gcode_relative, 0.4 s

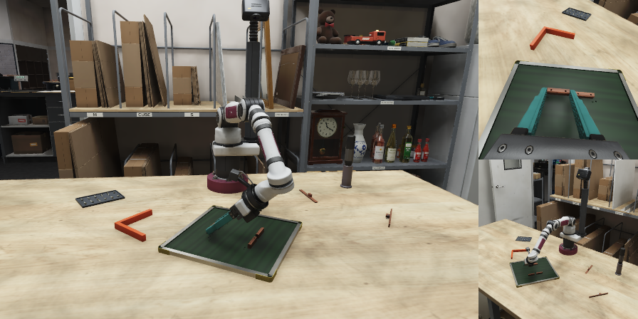R 435 -77 800, -39 -64 -66, -85 52 0, 45. Camera 1264 -126 1212, -96 13 -25, 13 99 2

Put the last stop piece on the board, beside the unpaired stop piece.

G91 G1 X0.1 Y-0.1 Z-0.5 A-0.4 B0.3 C0.1 S39.4
